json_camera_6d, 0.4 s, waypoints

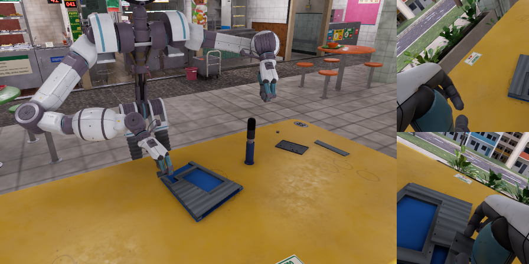R -137 175 1157, 25 90 35, 51 18 -84, 19, tips 24 31 133, 25 87 135, 9 55 85. L 285 -134 1162, 3 91 42, -10 -42 90, 2, tips 24 -42 134, 26 -75 136, 9 -54 92. Base. Camera 1458, -3 -91 -42
{"right": {"position": [-0.137, 0.175, 1.157], "rotation": [0.820, -0.390, 0.418, 0.513, 0.180, -0.839], "gripper": 0.019, "thumb": [0.024, 0.031, 0.133], "index": [0.025, 0.087, 0.135], "middle": [0.009, 0.055, 0.085]}, "left": {"position": [0.285, -0.134, 1.162], "rotation": [-0.995, 0.072, -0.074, -0.098, -0.418, 0.903], "gripper": 0.002, "thumb": [0.024, -0.042, 0.134], "index": [0.026, -0.075, 0.136], "middle": [0.009, -0.054, 0.092]}, "base": [0.000, 0.000, 0.000]}

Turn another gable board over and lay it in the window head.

{"right": {"position": [-0.108, 0.188, 1.184], "rotation": [0.668, -0.455, 0.589, 0.699, 0.113, -0.706], "gripper": 0.005, "thumb": [0.024, 0.034, 0.132], "index": [0.026, 0.083, 0.134], "middle": [0.009, 0.055, 0.085]}, "left": {"position": [0.285, -0.134, 1.162], "rotation": [-0.995, 0.072, -0.076, -0.099, -0.419, 0.903], "gripper": 0.003, "thumb": [0.024, -0.041, 0.134], "index": [0.026, -0.074, 0.135], "middle": [0.009, -0.054, 0.092]}, "base": [0.000, 0.000, 0.000]}
